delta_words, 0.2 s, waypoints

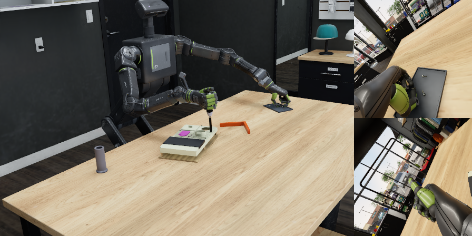R 172 495 1747, 99 -12 -8, -7 12 -99, 0, tips 65 95 80, 22 32 67, 5 28 63, -11 27 62, -28 39 72. L 558 732 2231, 11 99 -10, -94 14 32, 2, tips 17 -35 105, 18 -60 108, 6 -44 74, -10 -40 66, -21 -39 60. Base. Camera 731, -2 32 95, 100 6 0

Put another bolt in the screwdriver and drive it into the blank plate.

R left 4 down 9 near 23 tipaway 7 tipright 2t499500500i500503495m500505495r500503495l500500498 L down 5 away 1 open 1t500501501i500500500m500500500r500501499l500500500
